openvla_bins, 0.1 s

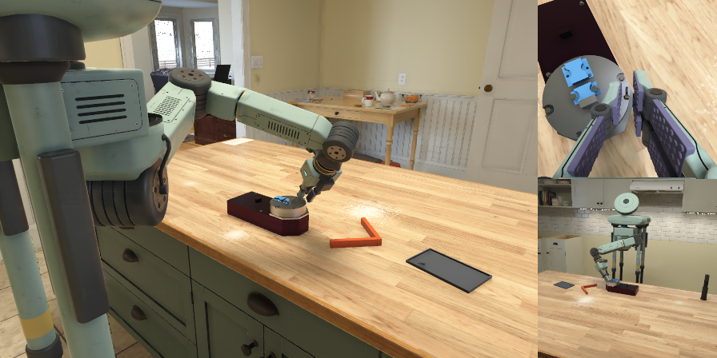R 100 40 1018, -24 50 83, 93 -13 35, 12. Base. Camera 1222, -1 -95 -32

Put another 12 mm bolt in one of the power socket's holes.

128 129 127 141 126 133 26 128 128 128
